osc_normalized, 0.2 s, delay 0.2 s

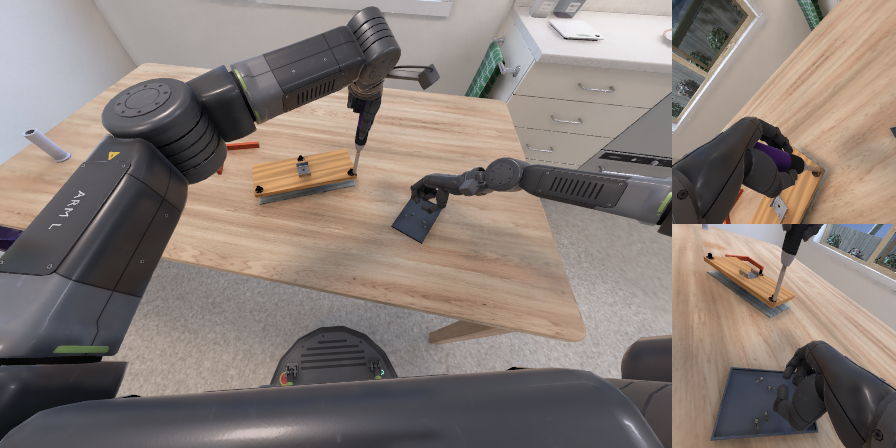R 482 -270 34, -13 28 -95, 87 49 2, 2, tips 17 35 106, 18 59 107, 6 43 74, -10 40 66, -22 39 60. L 602 -107 209, -2 11 -99, -96 29 5, 22, tips 15 -26 124, 24 -62 125, 6 -64 125, -10 -43 56, -22 -42 51. Base. Head -3 53. Camera 108 -7 557, 53 -3 -85, -6 -100 0

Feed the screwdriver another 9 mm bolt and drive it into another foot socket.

[0.000, 0.000, 0.000, 0.000, 0.000, 0.000, 0.97, 0.000, 0.000, 0.000, 0.000, 0.000, 0.000, 0.000, 0.000, 0.000, 0.000, 0.000, 0.000, 0.000, 0.000, 0.000, 0.000, 0.000, 0.000, 0.000, 0.000, 0.000, 0.84, 0.000, 0.000, 0.000, 0.000, 0.000, 0.000, 0.000, 0.000, 0.000, 0.000, 0.000, 0.000, 0.000, 0.000, 0.000, 0.000, 0.000, 0.000, 0.000, 0.000]
